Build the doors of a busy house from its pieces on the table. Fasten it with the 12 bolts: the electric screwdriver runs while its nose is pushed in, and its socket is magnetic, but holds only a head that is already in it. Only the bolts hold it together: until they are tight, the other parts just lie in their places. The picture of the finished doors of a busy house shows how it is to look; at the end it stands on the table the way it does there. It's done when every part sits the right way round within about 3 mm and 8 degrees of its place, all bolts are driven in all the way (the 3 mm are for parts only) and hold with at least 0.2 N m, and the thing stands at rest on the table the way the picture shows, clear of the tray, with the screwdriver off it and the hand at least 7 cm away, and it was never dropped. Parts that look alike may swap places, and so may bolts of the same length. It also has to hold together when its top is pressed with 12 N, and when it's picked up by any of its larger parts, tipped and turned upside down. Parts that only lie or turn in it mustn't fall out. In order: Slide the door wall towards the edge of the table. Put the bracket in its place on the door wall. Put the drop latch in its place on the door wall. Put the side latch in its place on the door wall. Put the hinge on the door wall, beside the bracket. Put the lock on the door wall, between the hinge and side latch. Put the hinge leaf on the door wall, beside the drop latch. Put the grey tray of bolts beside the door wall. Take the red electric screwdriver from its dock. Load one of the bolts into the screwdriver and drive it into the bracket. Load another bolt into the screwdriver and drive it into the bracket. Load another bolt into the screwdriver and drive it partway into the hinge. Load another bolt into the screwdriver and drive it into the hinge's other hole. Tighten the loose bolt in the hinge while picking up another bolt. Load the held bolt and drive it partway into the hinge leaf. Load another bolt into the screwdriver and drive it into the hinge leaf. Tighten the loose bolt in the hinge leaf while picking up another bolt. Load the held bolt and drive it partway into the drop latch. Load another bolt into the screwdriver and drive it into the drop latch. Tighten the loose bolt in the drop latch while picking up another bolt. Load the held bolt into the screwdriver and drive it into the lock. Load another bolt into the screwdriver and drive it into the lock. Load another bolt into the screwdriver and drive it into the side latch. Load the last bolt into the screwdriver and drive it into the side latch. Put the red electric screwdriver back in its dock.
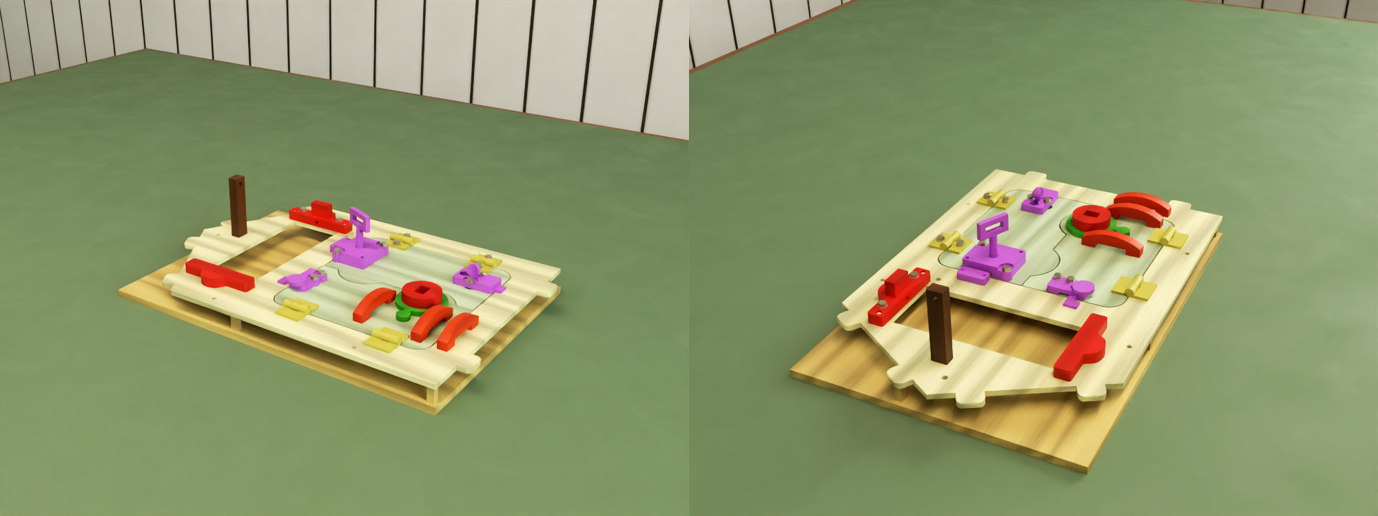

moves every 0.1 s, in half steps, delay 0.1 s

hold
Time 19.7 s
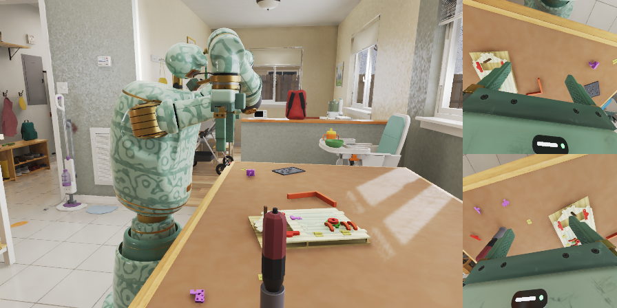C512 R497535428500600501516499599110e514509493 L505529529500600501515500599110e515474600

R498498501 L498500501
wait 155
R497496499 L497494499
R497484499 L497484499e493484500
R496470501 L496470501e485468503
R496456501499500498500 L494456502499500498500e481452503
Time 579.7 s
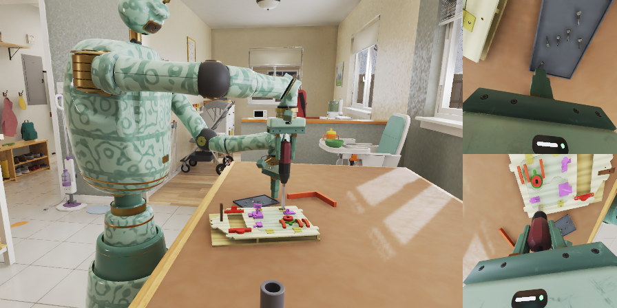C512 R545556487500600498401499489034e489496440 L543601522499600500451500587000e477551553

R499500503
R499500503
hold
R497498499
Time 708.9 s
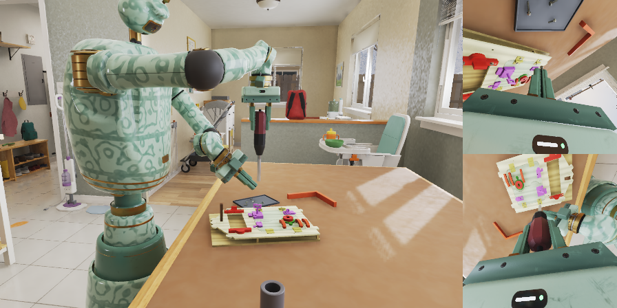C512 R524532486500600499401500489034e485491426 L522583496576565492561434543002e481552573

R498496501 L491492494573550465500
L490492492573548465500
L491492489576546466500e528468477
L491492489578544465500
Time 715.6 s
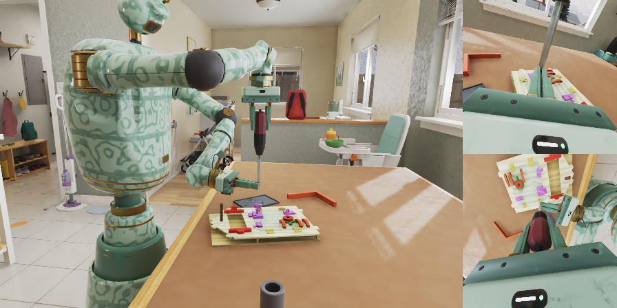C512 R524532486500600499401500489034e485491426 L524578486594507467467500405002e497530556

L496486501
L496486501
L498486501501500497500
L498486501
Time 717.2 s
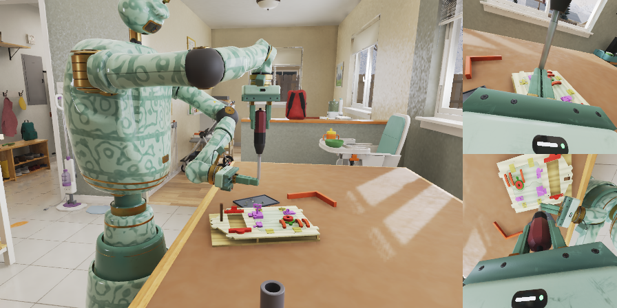C512 R524531486499600499401499489034e485490427 L524576486594507467467500405002e498529557

hold
hold
hold
hold
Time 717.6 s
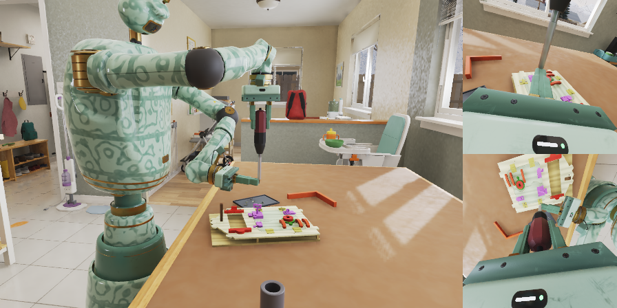C512 R524531486500600499401500489034e485490426 L523576486594508467467500406000e498529557

hold
hold
hold
L500496500499500498516
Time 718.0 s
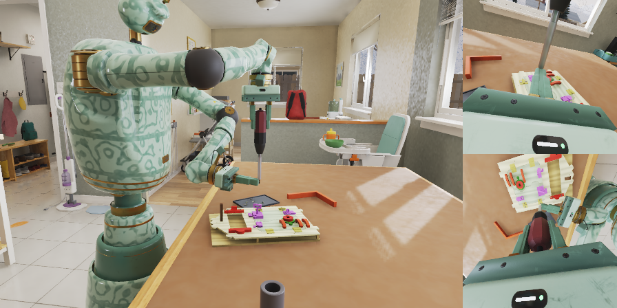C512 R524531486500600499401500489034e485490426 L524576486594508467467500406000e498529557

hold
hold
L498496501
R497500499
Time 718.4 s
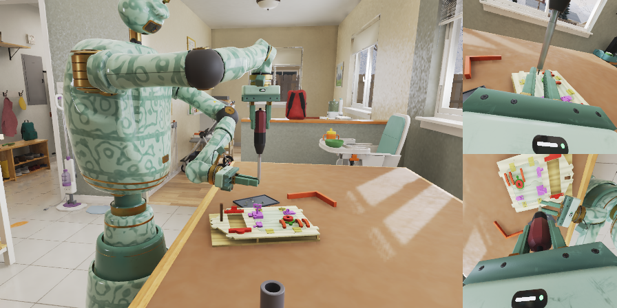C512 R524531486500600500401500489034e485491426 L524576486594508467467500406016e498529557

R499496498 L494496502
R503490498 L491494504500500500500
R511484498 L484496508499500503500
R527482497 L483502514498498511500
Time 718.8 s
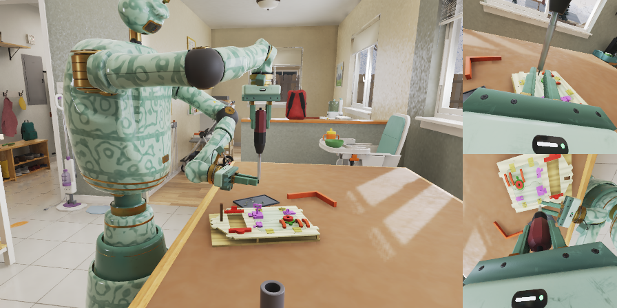C512 R524531486499600499401499489034e485490426 L523575486594507467467500406016e498529557

R552498492 L488508518493496526500
R575518486 L498514523490494543500
R585532486 L509518528488490558500
R579544488 L514518532487486567496e531448549
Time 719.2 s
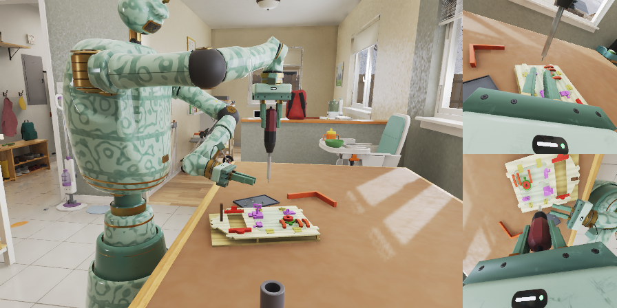C512 R534531484499600499401499489034e487491431 L521576490592523469470491405016e499528563

R557554491 L512516533486482569500
R534562494 L511514534489478570500
R516562494 L509514535492476570500
R503558498 L509512535495472568500
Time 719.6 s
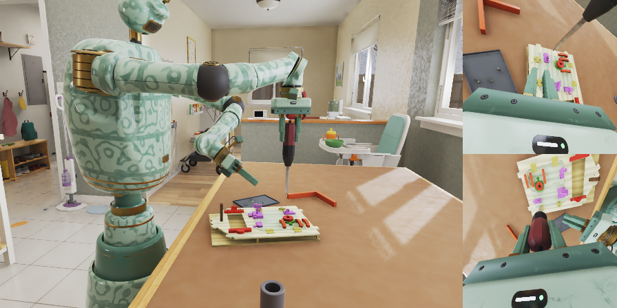C512 R548544482499600499401499489034e489500440 L524580497571566477496471404012e505516575

R498540501 L507512536497468567500e512460528
R498522501 L506510537501466567503
R498506501 L506508537506464566500
L506510537508466562496
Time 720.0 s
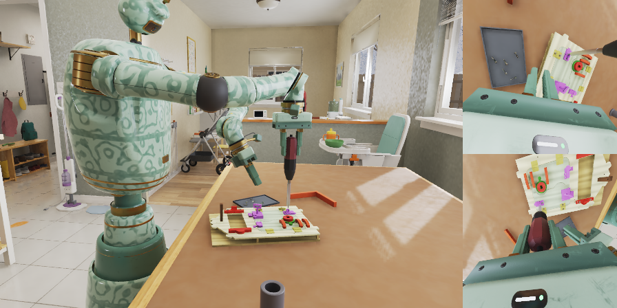C512 R548552482500600499401500489034e488504441 L525583505537592489531477408015e507509580

L507518536510468554500
L509532535509474542500
L510548529506484527500
L509558525504492514500
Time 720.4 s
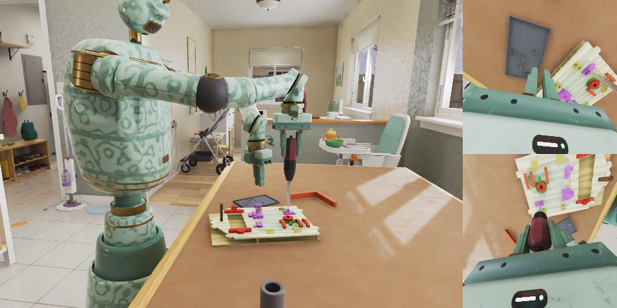C512 R548552482500600499401500489034e488504441 L528588512504600499554497416011e507511579

L506556516
L502546506
L498534501
L497520499
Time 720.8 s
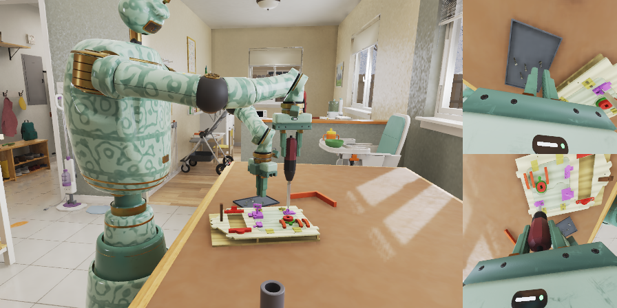C512 R548552482500600499401500489034e488504441 L529599514499600501556501417011e505517577

L498508501
hold
hold
hold
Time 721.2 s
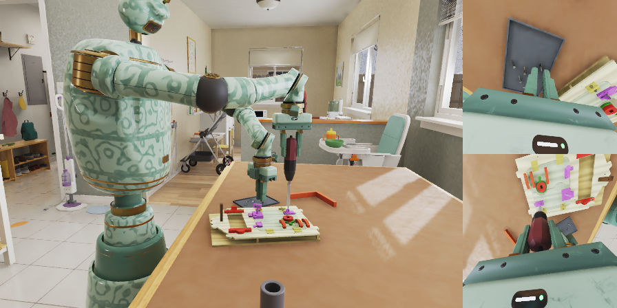C512 R548552482500600499401500489034e488504441 L529601514500600500556500417011e505518577

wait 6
R496500501
R496502501
R496506501
R498506501
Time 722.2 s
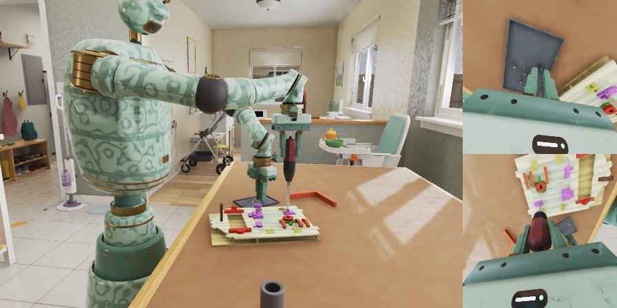C512 R548553482500600499401500489034e488505440 L529601514500600500556500417011e505518577

R498508501
R498506501
R497506499
R497504499
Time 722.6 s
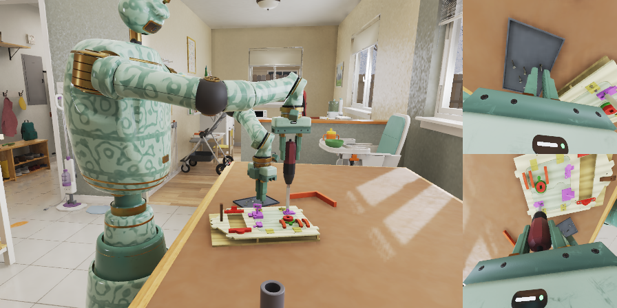C512 R548555482500600499401500489034e488506440 L529601515500600500556500417011e505518577

R498496501
hold
R500496500
hold
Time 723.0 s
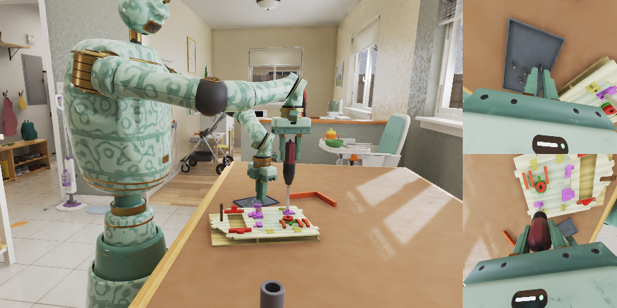C512 R547555482499600499401499489034e488506440 L529601515500600500556500417011e505518577

hold
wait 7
R501498502
hold
R499500503
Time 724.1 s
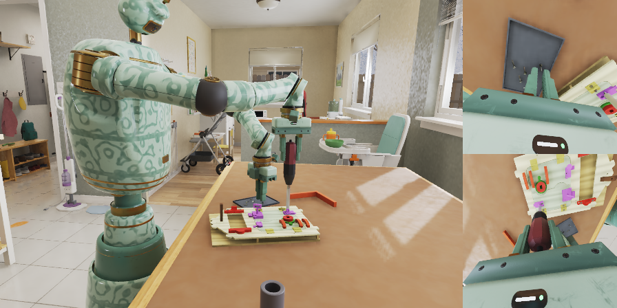C512 R548555482499600499401499489034e488506441 L529601514500600500556500417011e505518577

hold
R497500502
hold
R496498501
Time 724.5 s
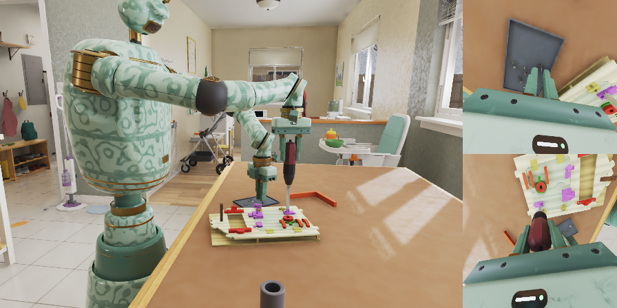C512 R548555482500600498401499489034e488506441 L529601514500600500556500417011e505518577

R496498498
hold
R499498498
hold
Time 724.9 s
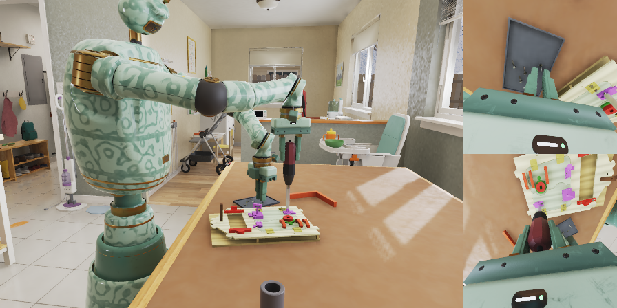C512 R547555482500600499401500489034e488506440 L529601514500600500556500417011e505518577

R502498499
hold
hold
R501498502
